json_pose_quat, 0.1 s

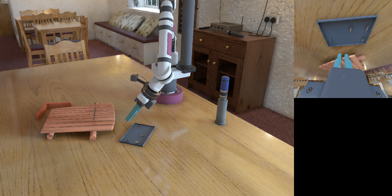R 306 209 62, 39 -43 -82, 83 55 11, 10. Camera 664 1038 550, -43 -81 -41, -88 47 -1
{"arm": {"position": [0.306, 0.209, 0.062], "rotation": [0.286, 0.465, 0.832, -0.095], "gripper": 0.010}}

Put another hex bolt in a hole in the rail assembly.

{"arm": {"position": [0.292, 0.251, 0.057], "rotation": [0.357, 0.395, 0.834, -0.145]}}
